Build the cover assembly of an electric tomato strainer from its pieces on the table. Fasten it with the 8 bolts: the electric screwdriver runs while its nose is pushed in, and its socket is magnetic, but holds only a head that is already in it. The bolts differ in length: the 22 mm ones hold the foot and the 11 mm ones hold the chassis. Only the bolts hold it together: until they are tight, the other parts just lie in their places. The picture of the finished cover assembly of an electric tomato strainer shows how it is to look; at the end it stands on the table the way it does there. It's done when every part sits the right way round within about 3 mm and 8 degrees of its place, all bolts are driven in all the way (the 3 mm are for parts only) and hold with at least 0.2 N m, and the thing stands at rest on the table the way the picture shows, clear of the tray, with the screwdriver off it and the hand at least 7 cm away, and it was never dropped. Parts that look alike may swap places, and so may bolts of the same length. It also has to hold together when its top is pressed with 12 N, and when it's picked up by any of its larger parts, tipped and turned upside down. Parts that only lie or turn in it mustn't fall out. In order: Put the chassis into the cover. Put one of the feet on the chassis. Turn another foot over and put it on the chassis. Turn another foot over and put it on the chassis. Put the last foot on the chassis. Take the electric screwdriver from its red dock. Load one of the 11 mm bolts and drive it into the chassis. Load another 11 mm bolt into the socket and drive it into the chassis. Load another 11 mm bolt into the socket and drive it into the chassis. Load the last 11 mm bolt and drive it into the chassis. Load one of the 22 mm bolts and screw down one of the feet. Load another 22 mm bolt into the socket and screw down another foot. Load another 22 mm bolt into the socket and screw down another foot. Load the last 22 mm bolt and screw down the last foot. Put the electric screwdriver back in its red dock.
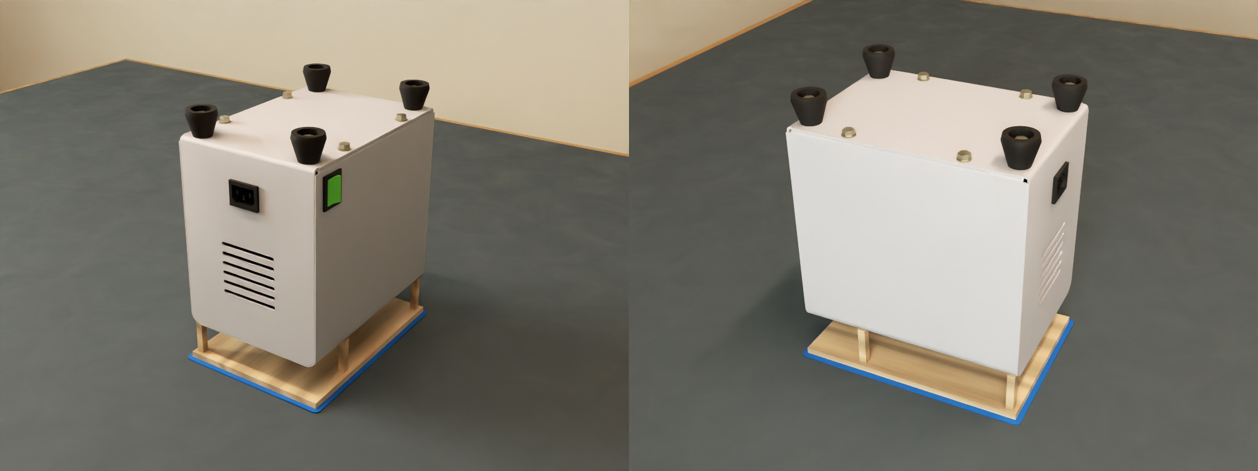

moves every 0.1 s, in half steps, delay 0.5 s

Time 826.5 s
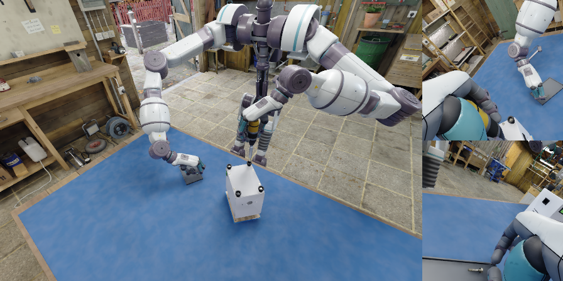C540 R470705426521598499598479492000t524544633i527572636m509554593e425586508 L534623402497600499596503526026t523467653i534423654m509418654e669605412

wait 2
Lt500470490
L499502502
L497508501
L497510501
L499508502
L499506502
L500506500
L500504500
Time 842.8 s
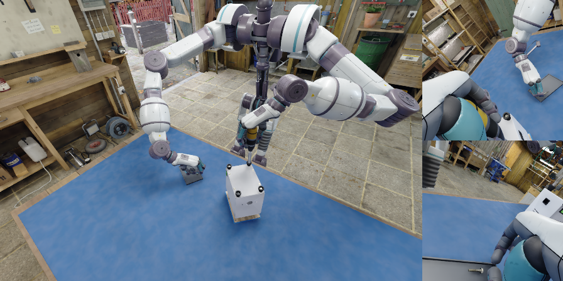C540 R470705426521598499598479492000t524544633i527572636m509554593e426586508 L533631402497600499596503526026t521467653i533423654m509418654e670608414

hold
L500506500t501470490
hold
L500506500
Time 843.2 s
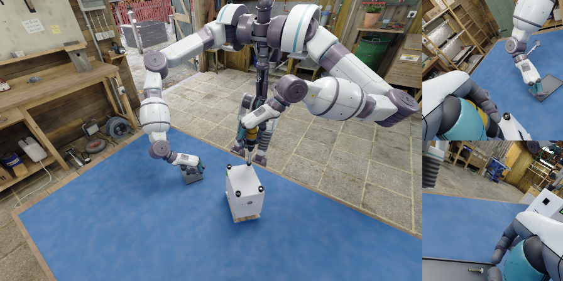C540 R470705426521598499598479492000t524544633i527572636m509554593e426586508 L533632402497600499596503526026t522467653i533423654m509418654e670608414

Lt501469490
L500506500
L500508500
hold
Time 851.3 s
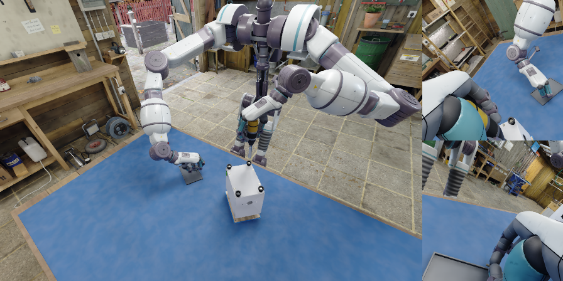C540 R470705431520598503597479513000t524549633i528566635m509556578e427585506 L533623402497600499596503526026t521467653i534424654m510418654e669606411

hold
Lt502469490
Li499509497
hold
hold
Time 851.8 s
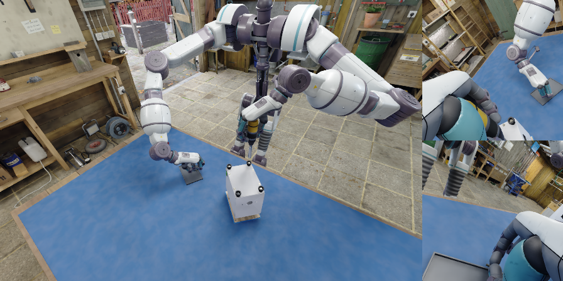C540 R470705431520598503597479513000t524549633i528566635m509556578e427585506 L533623402497600499596503526026t522467653i533424654m509418654e669606411

Lt501470490
hold
hold
hold
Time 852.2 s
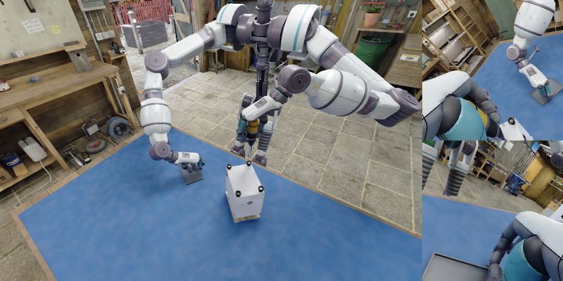C540 R470705431520598503597479513000t524549633i528566635m509556578e427585506 L533623402497600499596503526026t522466653i533423654m508418654e669606411

hold
Lt500470490
Rt501504499 Li498508498
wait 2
Lt500471490
hold
Lt500472491
Lm500520491
hold
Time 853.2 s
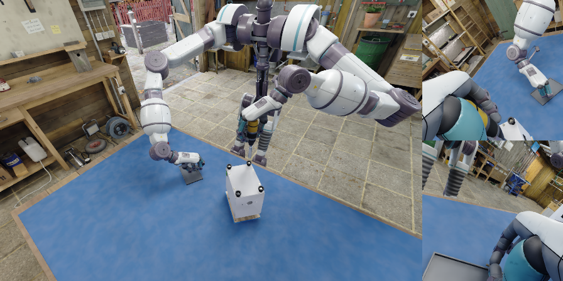C540 R470705431520598503597479513000t525549633i528566635m509556578e427586506 L533623402497600499596503526026t522466653i534423654m508418654e669606411

R500498500 L497496501
R504482499496500499500 L489496509
R511464499490500499500 L477494520t500472491
R518454502478500497500 L465492531
R526456504470500495500 L458494535t500473491
R529460503464500493500 L449494543
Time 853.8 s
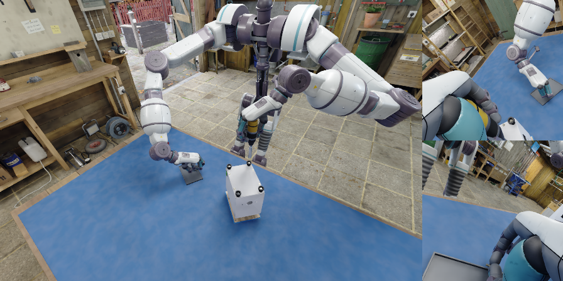C540 R470705431520598503597479513000t525550633i528566635m509556578e427586506 L533623402497600499596503526026t522467653i534423654m510418654e669606411

R529464501463500492500e468494561 L444492543
R530466499462500494500 L441492547t500472491
R530468499462500494500 L443494549497500501500
R529466501463500492500 L445492550
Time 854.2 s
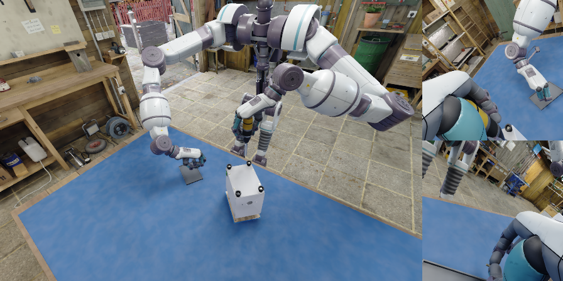C540 R474696430522597489597480516000t525550633i528566635m509556578e421580514 L527622407497600499596503526026t522467653i534424654m510418654e660611409

R528466505461500492500 L445492548
R530464503460500494500 L451496541
R532468504462500494500 L462502534
R533468502463500492500 L478510523
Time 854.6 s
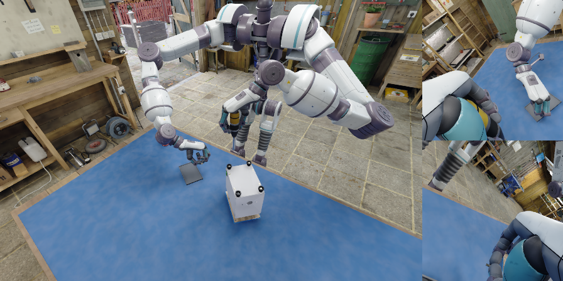C540 R480689429525591466596481521000t525550633i528566635m509556578e416579523 L516621416497600499596503526026t522467653i534424654m510418654e647616406

R533468502463500492500 L492518512
R534468500460500494500 L499516504
R535470496460500494500
R535472496463500492500
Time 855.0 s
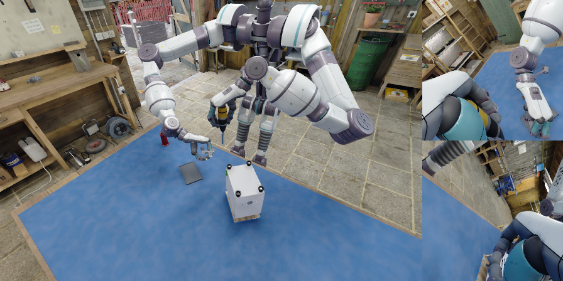C540 R487680428529574440595485526000t525550633i528566635m509556578e412585540 L504621426497600498596504526026t522467653i534424654m510418654e628622405

R533470496463500492500
R531472495462500494500
R533472496464500495500
R528478496470500495500
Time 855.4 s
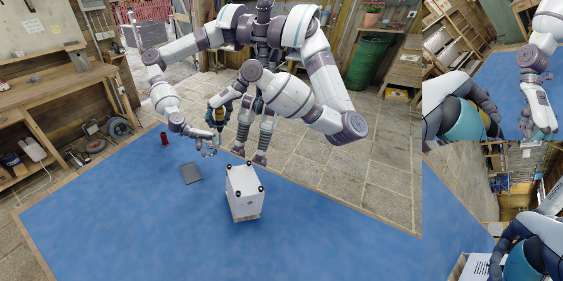C540 R495673427532554422595489530000t525550633i528566635m509556578e413596552 L503624428496600498596504526026t522467653i534424654m510418654e627624406

R520486498478500495500
R511492499489500496500
R504498501494500498500
hold
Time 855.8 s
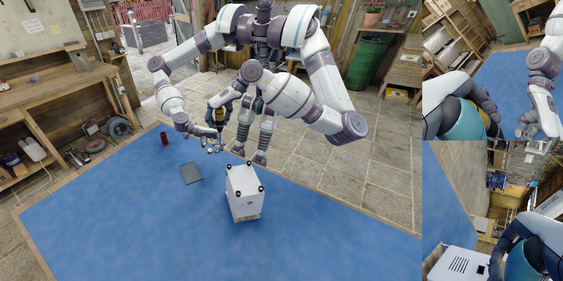C540 R502665425534530411594493533000t525550633i528566635m509556578e417609561 L503624428496600498596504526026t522467653i534424654m510418654e627624406

hold
hold
hold
hold
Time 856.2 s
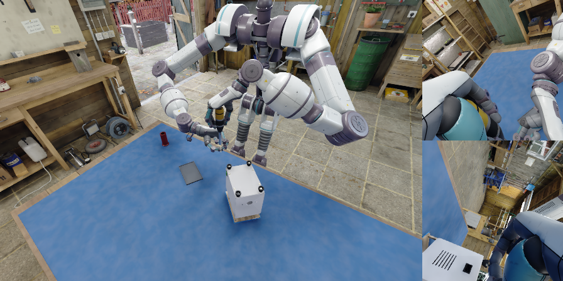C540 R504663425534520408594495534000t525550633i528566635m509556578e420615563 L503624427496600498596504526026t522467653i534424654m510418654e627624406

hold
hold
hold
Li499507498
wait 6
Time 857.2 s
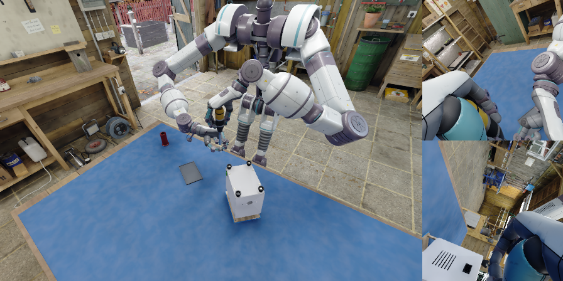C540 R504663425534520408594495534000t525550633i528566635m509556578e420615564 L503624428496600498596504526026t522467653i534424654m510418654e627624406

hold
hold
hold
hold
hold
Lt501472491
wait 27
Lm498520492
hold
hold
hold
hold
hold
hold
hold
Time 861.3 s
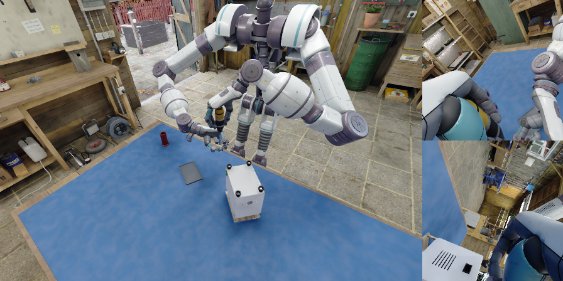C540 R504663425534520408594495534000t525550633i528566635m509556578e420615564 L503624428496600498596504526026t522467653i534424654m509418654e627624406

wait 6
L502498501500502500500
L502500501500512500500
L504504501500524500500
L504508501500532500500
Ri501494496 L504508499500534500500
L503508499500532500500i498508497
L503508499500532500500
L502510501502532501500
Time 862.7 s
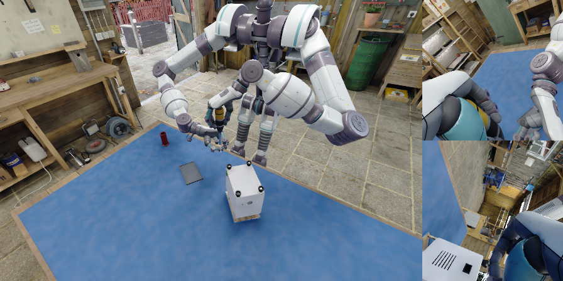C540 R504663425534520408594495534000t525550633i528566635m509556578e420615564 L503624428496600498597504523026t522467653i534424654m508418654e628624406

L503510499502532501500t501471490
R500498500 L502508501501520498500t501470490m500520491
L500504500
Lt501469490i498509498m499521491
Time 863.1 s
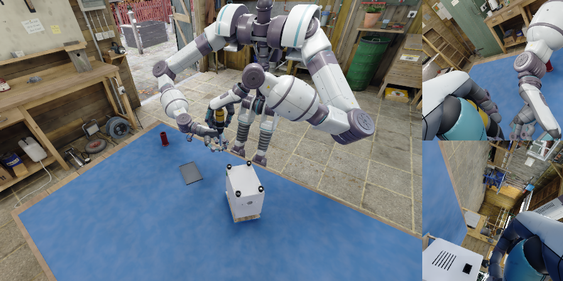C540 R504663425534520408594495534000t525550633i528566635m509556578e420615564 L504627428496600498600504496026t522467653i534424654m508418654e633621405

L500502500
Li498509497
R502500501 L502502501t500470490
Lt500472491i499508497m500520491
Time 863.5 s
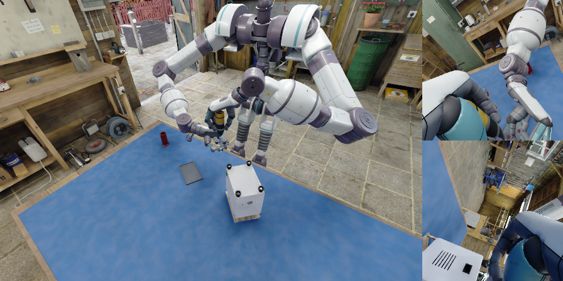C540 R504663425534520408594495534000t525550633i528566635m509556578e420615564 L504629428496600500598503478025t522467653i534424654m509418654e633621405

L499500502
R500498500 L499496502t500471490
hold
hold
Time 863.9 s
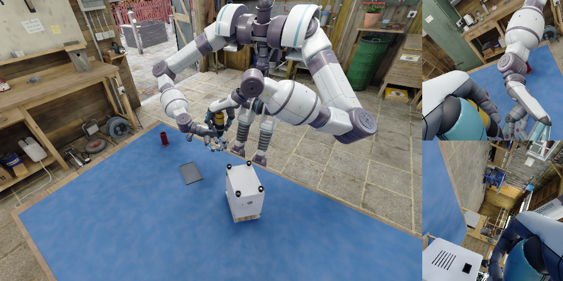C540 R504663425534520408594495534000t525550633i528566635m509556578e420615564 L504630428497600500597503478025t522466653i533424655m508418654e633621405

hold
hold
hold
L500498500
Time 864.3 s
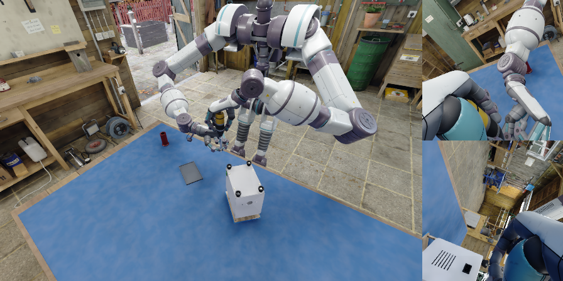C540 R504663425534520408594495534000t525550633i528566635m509556578e420615564 L504630428497600500598503478025t522467653i534424654m509418654e633621405

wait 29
L503500497
L503500499
L501500503
L496498505
L496500501
L495500496
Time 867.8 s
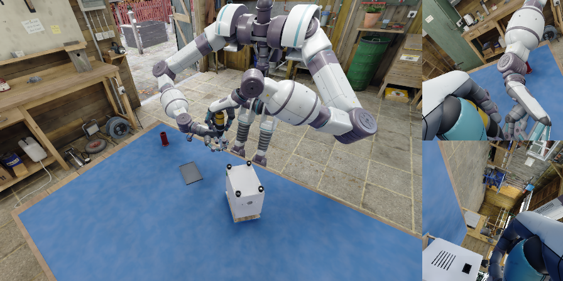C540 R504663425534520408594495534000t525550633i528566635m509556578e420615564 L504630428497600500598503478025t522467653i534424654m509418654e634621405

L499500496
Rt500503499i501495497 L503498497t499470490
Rm500500501 L504498499
L503498503
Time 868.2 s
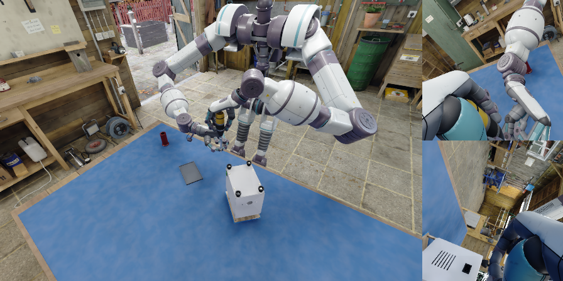C540 R504663425534520408594495534000t525549633i528566635m509556578e420615564 L504630428497600500598503478025t522467653i534424654m509418654e633621405

L501500504
Lt500471490
L498500499
hold
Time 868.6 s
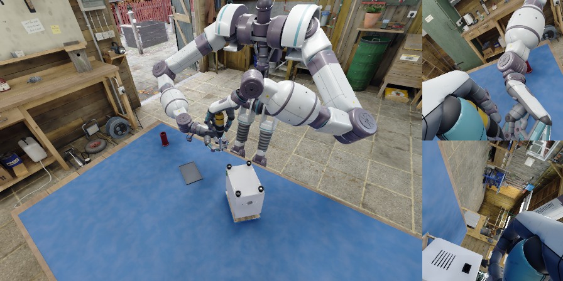C540 R504662425534520408594495534000t525549633i529566635m509556578e420615564 L504631427497600500598503478025t522467653i534424654m509418654e634621405

L500500500
hold
hold
hold
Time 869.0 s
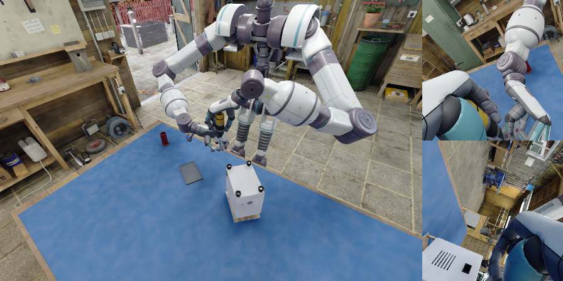C540 R504663425534520408594495534000t525549633i529566635m509556579e420615564 L504631428497600500598503478025t522467653i534424654m509418654e634621405

Le505494497
hold
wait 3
R500500500i500495497
R500506500t500502499i500496497
